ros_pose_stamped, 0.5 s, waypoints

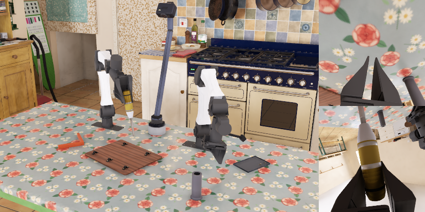R 330 36 1043, 53 77 -34, -80 59 8, 36. L 279 482 817, 19 -10 -98, 81 58 9, 13. Camera 1764 1012 1600, -83 -47 -32, -49 87 -1
right_pose: {position: {x: 0.3296, y: 0.0357, z: 1.0433}, orientation: {x: -0.349, y: 0.742, z: 0.288, w: 0.496}}
right_gripper: {position: 0.0362}
left_pose: {position: {x: 0.2794, y: 0.4820, z: 0.8175}, orientation: {x: 0.456, y: 0.883, z: -0.003, w: 0.107}}
left_gripper: {position: 0.0125}

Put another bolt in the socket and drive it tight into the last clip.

right_pose: {position: {x: 0.3295, y: 0.0356, z: 1.0433}, orientation: {x: -0.349, y: 0.742, z: 0.288, w: 0.495}}
right_gripper: {position: 0.0256}
left_pose: {position: {x: 0.1404, y: 0.6181, z: 0.8138}, orientation: {x: 0.274, y: 0.961, z: 0.014, w: 0.029}}
